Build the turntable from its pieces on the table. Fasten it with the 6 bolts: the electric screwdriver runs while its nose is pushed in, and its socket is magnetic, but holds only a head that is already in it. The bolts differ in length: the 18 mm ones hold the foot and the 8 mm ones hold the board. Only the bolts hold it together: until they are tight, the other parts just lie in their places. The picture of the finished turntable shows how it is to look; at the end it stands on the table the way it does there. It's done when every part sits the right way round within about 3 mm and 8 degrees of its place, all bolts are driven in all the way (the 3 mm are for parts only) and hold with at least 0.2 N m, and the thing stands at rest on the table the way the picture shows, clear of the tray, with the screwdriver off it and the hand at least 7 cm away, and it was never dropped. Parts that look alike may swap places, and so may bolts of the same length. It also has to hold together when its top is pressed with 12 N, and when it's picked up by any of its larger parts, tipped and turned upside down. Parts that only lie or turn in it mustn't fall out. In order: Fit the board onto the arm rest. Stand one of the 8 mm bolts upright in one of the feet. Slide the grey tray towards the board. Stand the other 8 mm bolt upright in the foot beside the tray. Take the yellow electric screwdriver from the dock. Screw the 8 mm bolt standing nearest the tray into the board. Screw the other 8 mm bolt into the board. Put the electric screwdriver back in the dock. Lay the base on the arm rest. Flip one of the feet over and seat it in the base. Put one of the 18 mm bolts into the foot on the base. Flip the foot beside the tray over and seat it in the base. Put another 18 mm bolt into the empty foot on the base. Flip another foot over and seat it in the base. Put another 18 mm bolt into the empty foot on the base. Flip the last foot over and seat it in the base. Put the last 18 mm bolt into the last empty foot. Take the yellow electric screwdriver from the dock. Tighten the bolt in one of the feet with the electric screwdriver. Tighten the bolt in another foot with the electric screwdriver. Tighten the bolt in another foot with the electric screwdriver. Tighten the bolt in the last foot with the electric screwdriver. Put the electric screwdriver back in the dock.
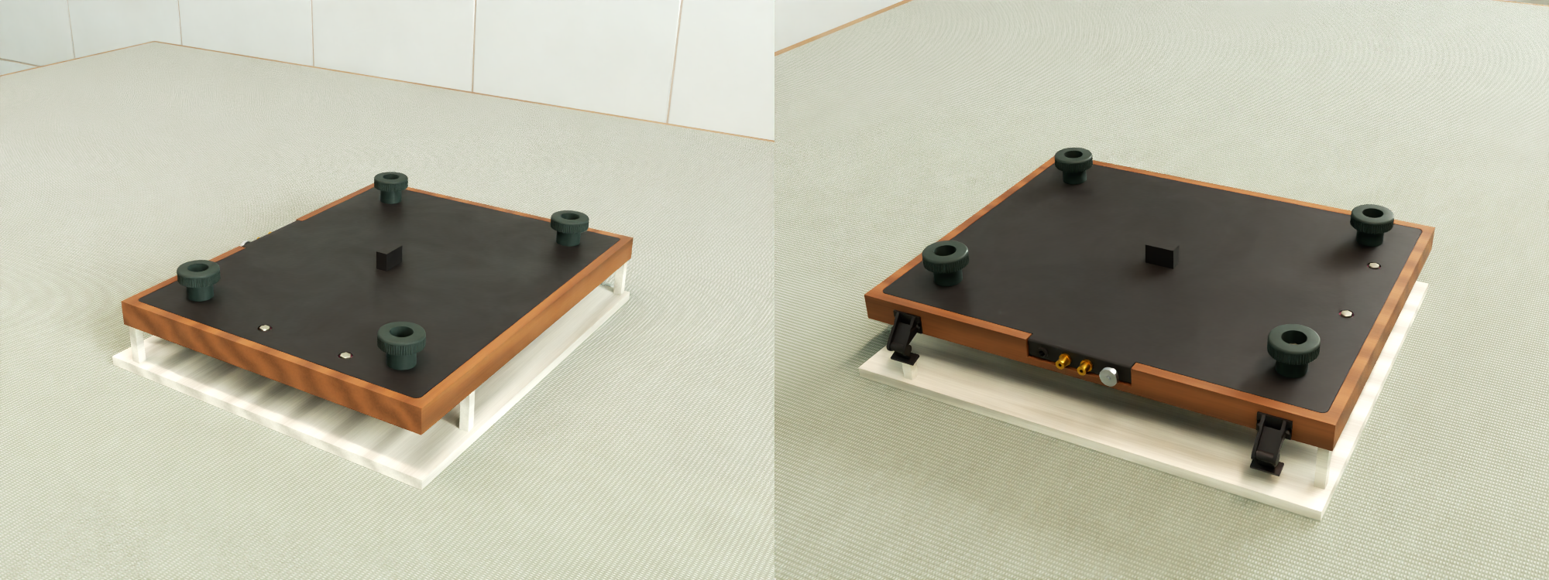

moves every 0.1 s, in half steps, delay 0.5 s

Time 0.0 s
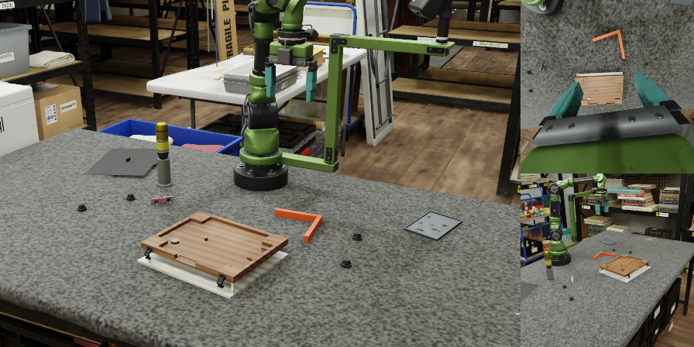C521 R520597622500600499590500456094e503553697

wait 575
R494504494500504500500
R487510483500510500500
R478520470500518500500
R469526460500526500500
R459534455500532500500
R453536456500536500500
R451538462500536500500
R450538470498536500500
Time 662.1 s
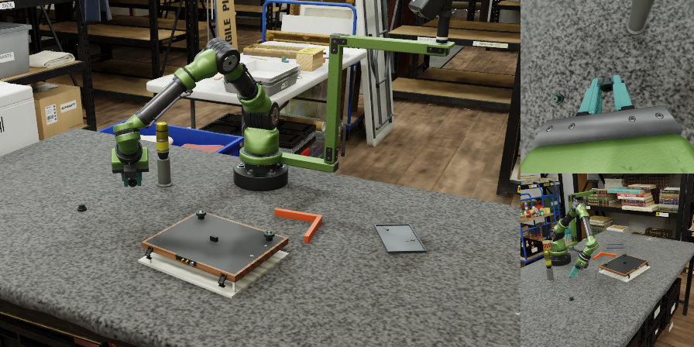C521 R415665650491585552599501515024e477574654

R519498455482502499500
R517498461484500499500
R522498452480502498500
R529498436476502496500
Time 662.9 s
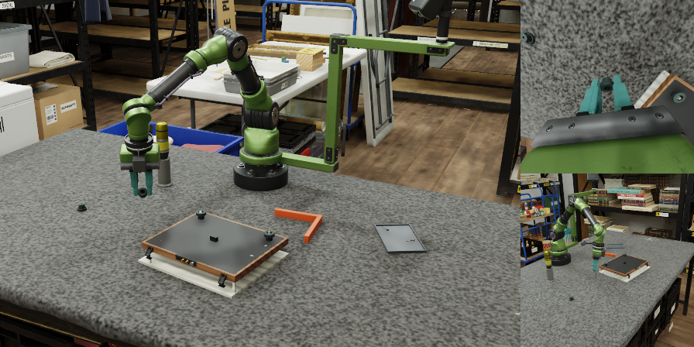C521 R427661620497599515599501512024e481570658

R539502405462502497500
R536508417468502498500
R529516438474504498500
R517524461482502499500
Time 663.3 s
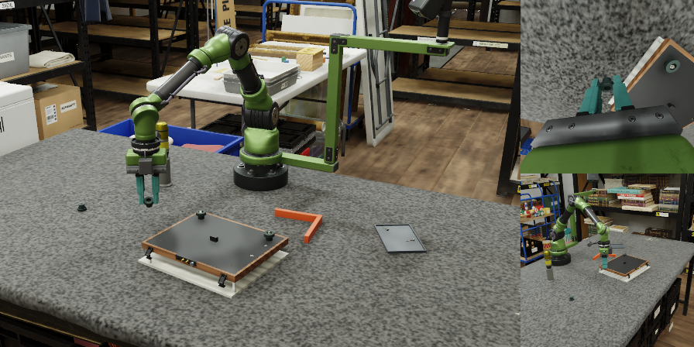C521 R435660602500600492600501509024e482570658

R505526482
R500524496
R500516500
R500510500
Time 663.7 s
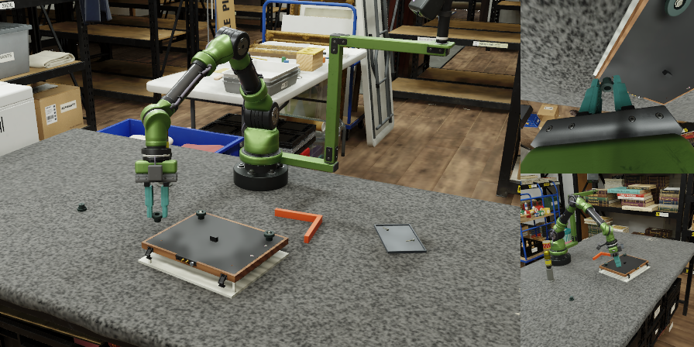C521 R443661583501595467600501508024e482571657

R500506500
hold
R500502502
hold
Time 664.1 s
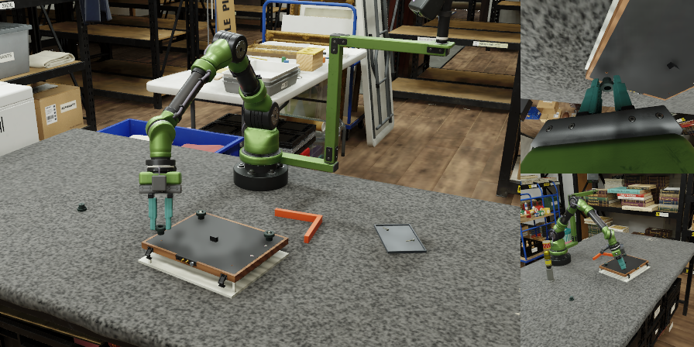C521 R444666579501593462600501507024e481572655

hold
hold
hold
hold
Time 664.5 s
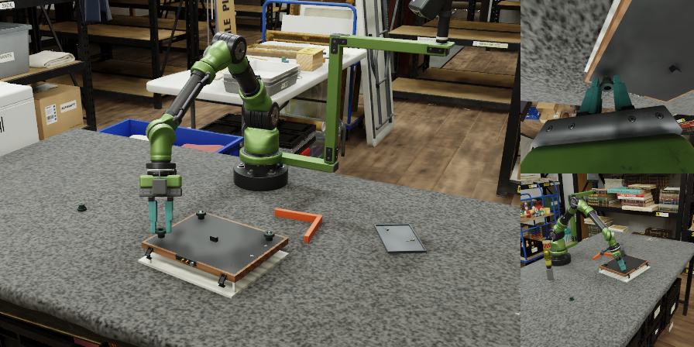C521 R444668579501593462600501507024e480573655

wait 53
R500504500498500500500
R500506500498500498500
R500508500
R500506500
R500506500
R500504500
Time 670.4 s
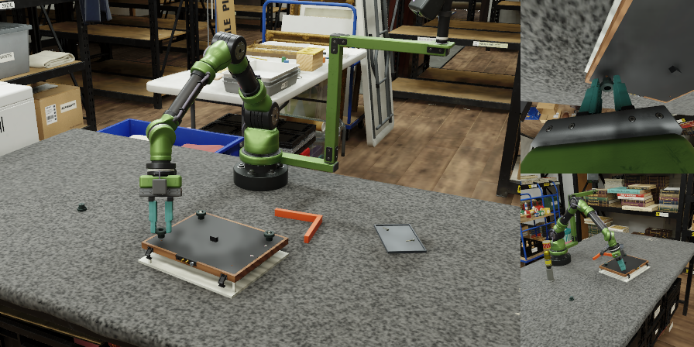C521 R444668580501593462600501507024e480573655

hold
R502502500
hold
hold
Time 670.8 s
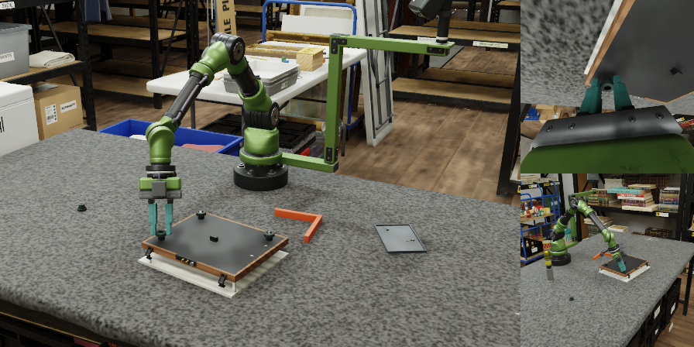C521 R444669580502592462600500507024e479573655

hold
hold
hold
hold
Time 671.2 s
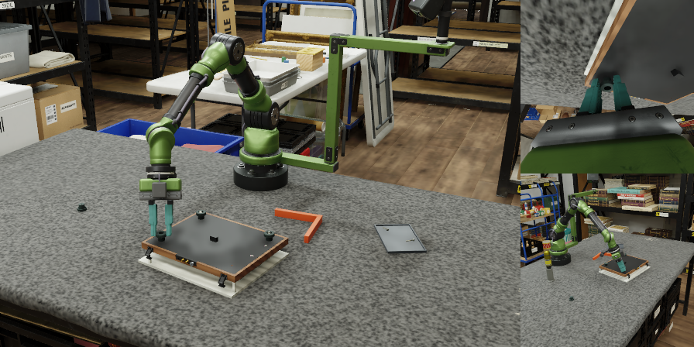C521 R444670580502592462600500507024e479573655

hold
hold
R500500500500500500515
R500500500500500500514
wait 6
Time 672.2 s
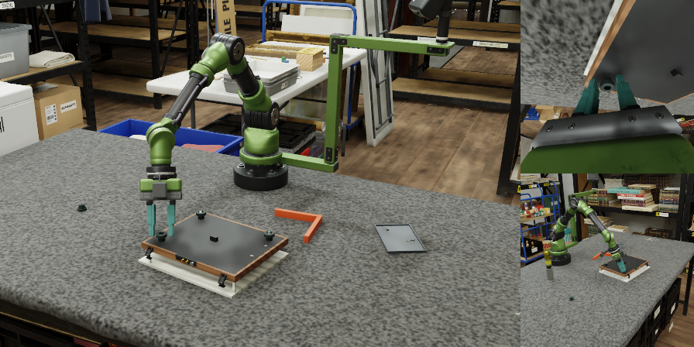C521 R444670580502592462600500507039e479573655

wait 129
R500496500
R504482500
R516468503504498500500
R541468511508496501500
R569476517514496501500
R593490521518494501500
R603498522520492504500
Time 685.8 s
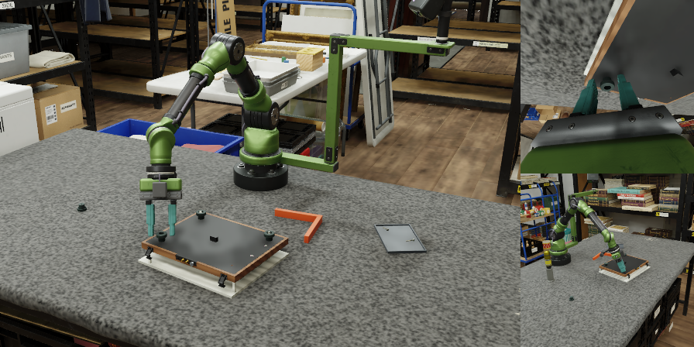C521 R444669580502592462600500507038e479573655

R605500520520490504500e562488505
R605498518520492502500
R603500516518492501500
R595502511518492503500
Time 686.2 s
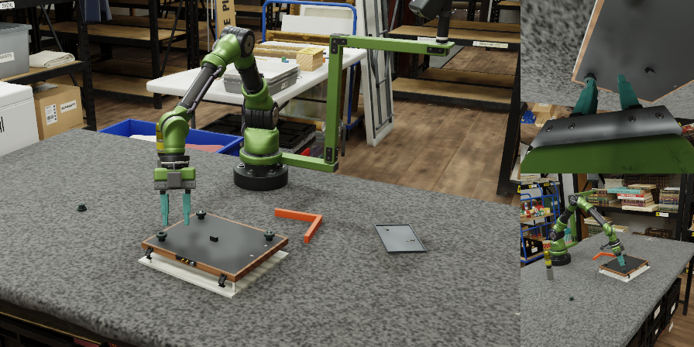C521 R458663583503595470599500510038e489568658

R582500506516494503500
R564498503512496501500
R546498503508496501500
R540498505506496500500
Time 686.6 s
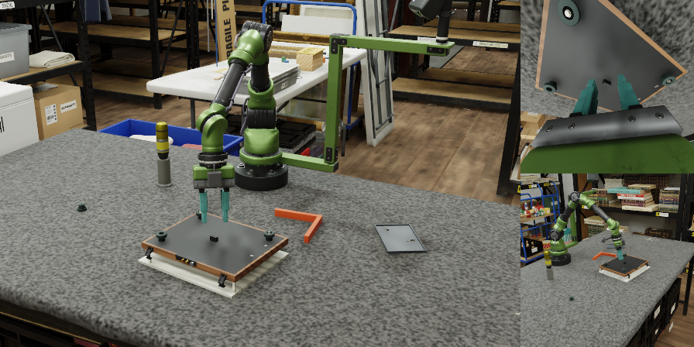C521 R481663587502599484599501517038e501566659

R550498506508496501500
R566500509512496503500
R585500517516494503500
R597498521518492505500
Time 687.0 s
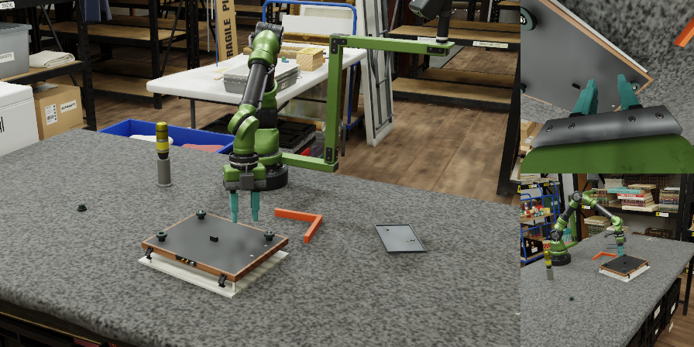C521 R495663588501600493598501520038e507567658

R602496524520492506500
R602496524520492506500
R594498525518492505500
R582498526516492503500
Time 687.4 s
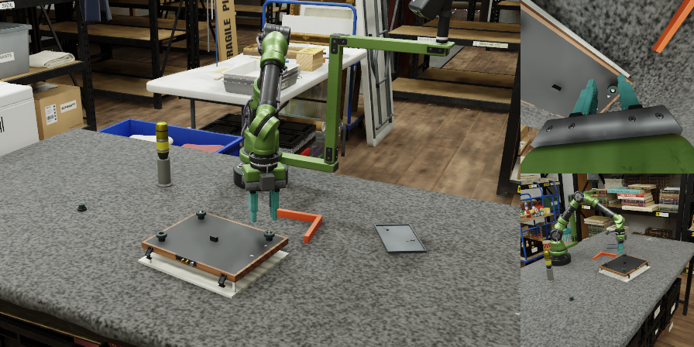C521 R509663590499600501597500524038e512568657

R562500523514494503500
R547500518510496503500
R539500517508496503500e510508495
R543498517508496503500
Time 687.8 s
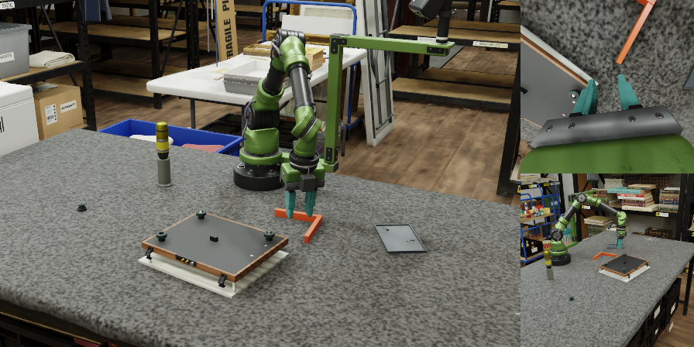C521 R530662595494599515595501530038e522571656

R557500520512496503500e511518485
R574502526514494505500e514528477
R586502529517492507500e522540472
R596502529517490507488e533554466
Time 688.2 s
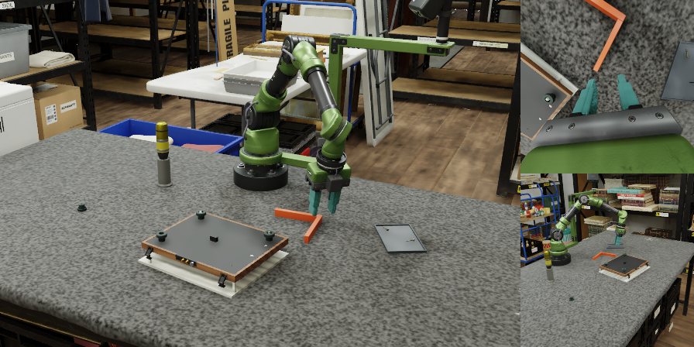C521 R542662599491597522594501534038e526574654

R598504528517492507500e537568465
R596506525517492507500e543580465
R593510523517492507500e552596470
R583514520516494505500
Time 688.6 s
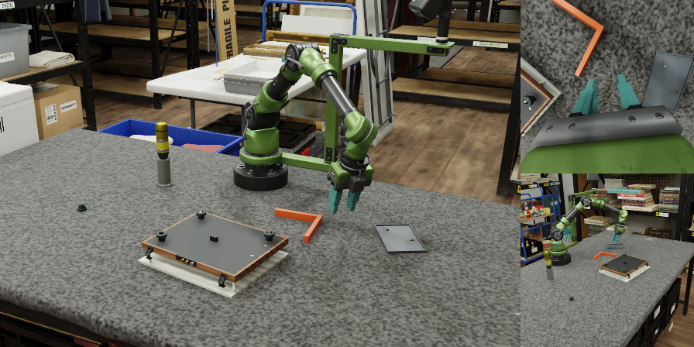C521 R557662604486594532593501538038e530580650

R559524519510496503500e545586491
R535532515506498502500
R513530509
R504522506
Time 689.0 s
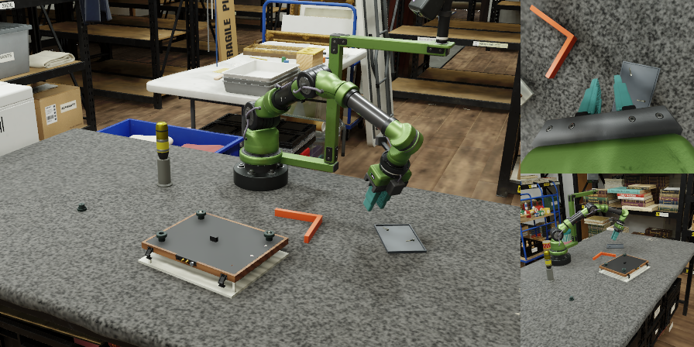C521 R578663610478588542590501544026e539597643

R500514502
R500510500
R500506500
hold
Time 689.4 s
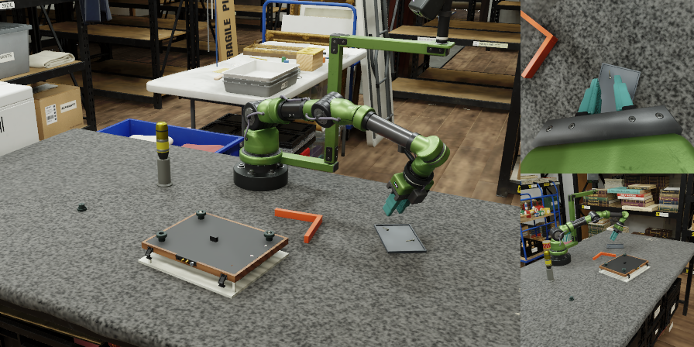C521 R586669613476585547589501545026e546611642

hold
hold
hold
hold
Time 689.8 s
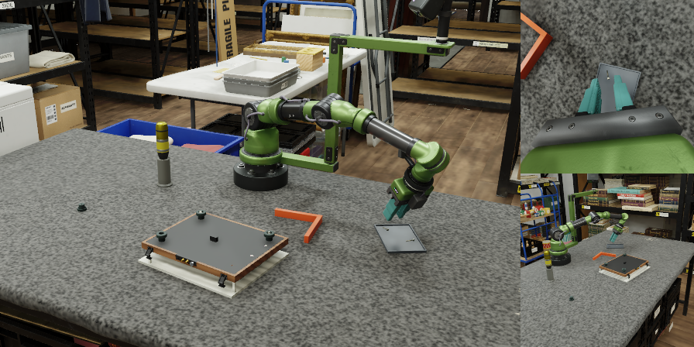C521 R586671613476585547589500545026e546611642

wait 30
R500500500500500500486
R498508506
R493522514
R488530521
R488532525e475482490
R491528519
R495524512
R498518506
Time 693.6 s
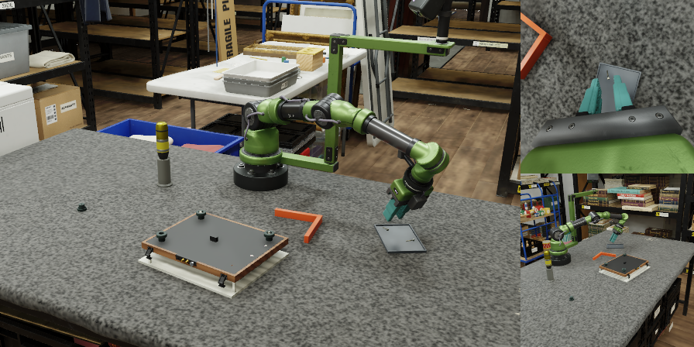C521 R586673614476585546589501545012e545609641

R498514502
R498508500500498500500
R498504500
R500502500
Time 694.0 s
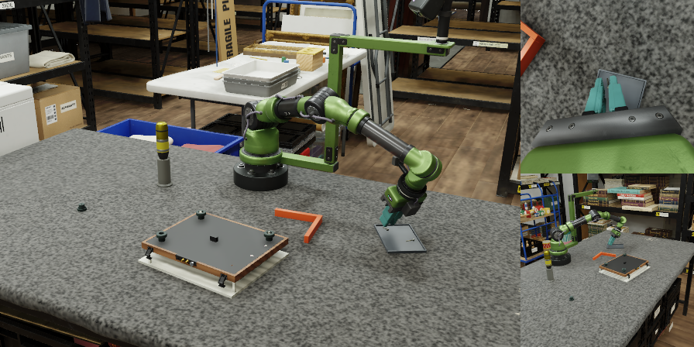C521 R584679618476585546589500545012e541606640

hold
R500500500500500500488
hold
hold
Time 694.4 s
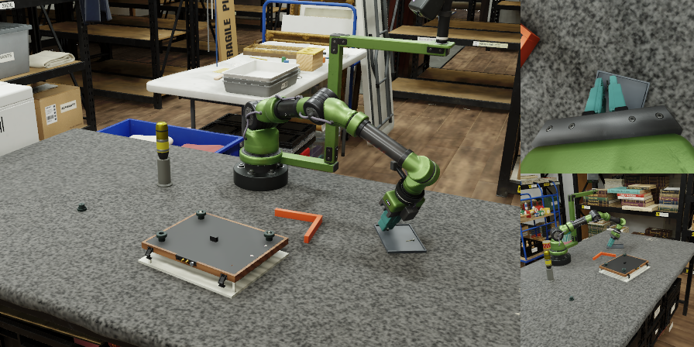C521 R583682619476585546589500546012e541607639

hold
hold
hold
hold
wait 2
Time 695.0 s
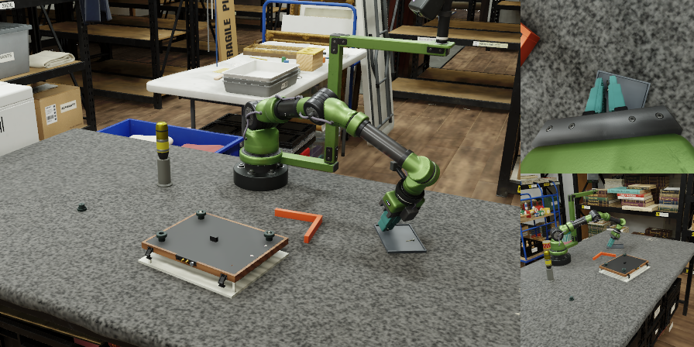C521 R583682619476585546589500546007e541607639

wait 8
R500492500500506500500
R500482500500514500500
R502482500500524500500
R504490502500532500500
R504496502500536500500
R504498502500536500500
R504498500500536500500
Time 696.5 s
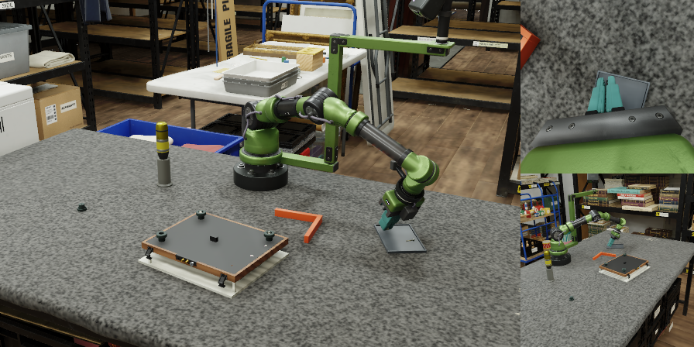C521 R583680619478585547591500542006e539605639

R504500500500538500500
R504500500500538498500
R504500500500538498500
R502500498500536500500
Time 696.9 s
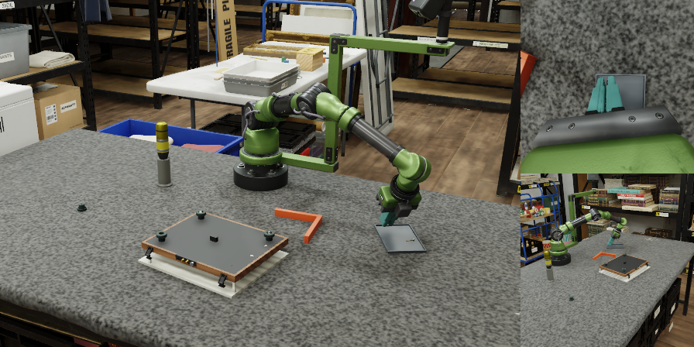C521 R584679619490585551598501518006e534602638

R502500498500536500500
R502500500500536500500
R504500500500538500500
R504500498500536500500
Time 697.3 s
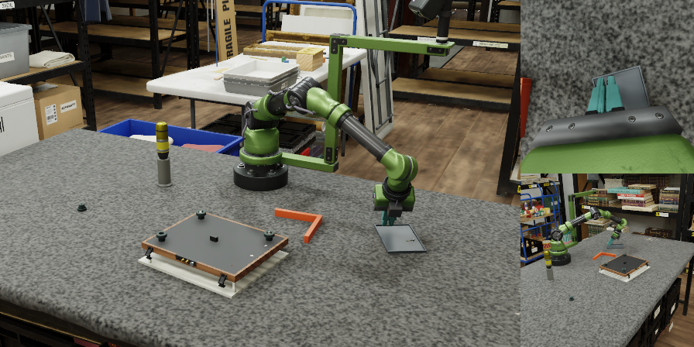C521 R585679619506585552599500490006e528598637

R502502498500532500500
R502506498500524500500e480492498
R502512498500514500500
R502514500500506500500
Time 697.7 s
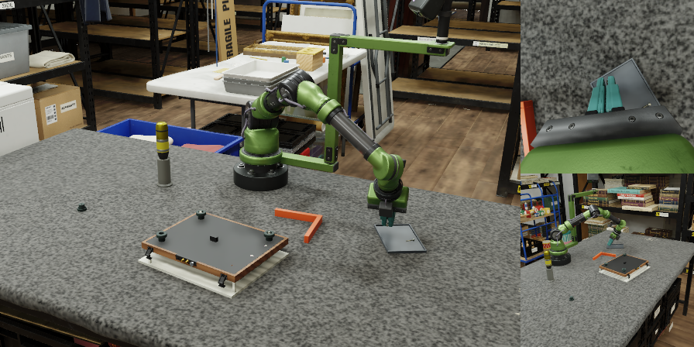C521 R585679619519585548593500463006e523593638

R500510500
R500508500
R498506500500500500514
R498502500500500500507
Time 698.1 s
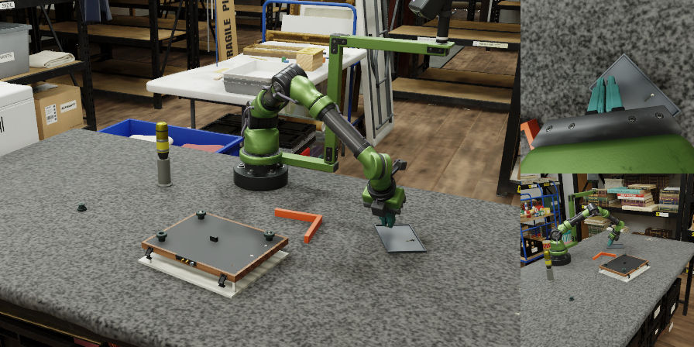C521 R586680619528585544585500447006e519591638

hold
hold
R500502502
hold
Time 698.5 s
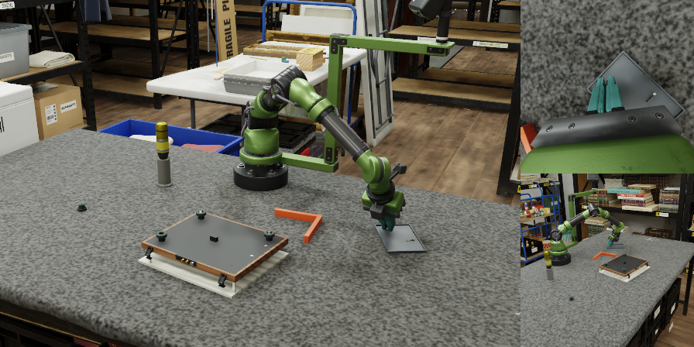C521 R586682619528585544584500446006e519592637

hold
hold
hold
hold
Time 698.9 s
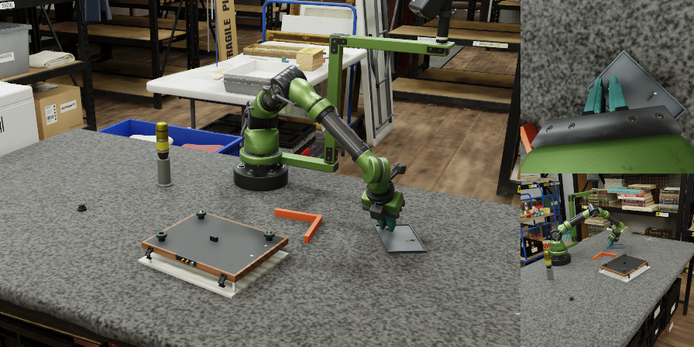C521 R586682619528585544584500446013e519592637

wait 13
R500498500502500498500
R498488496506500494500
R497480492513500491513
R493480485521500488500
R489484481527500482500
R487488481530502480500
R487490481530502480500
R488492479530500480500
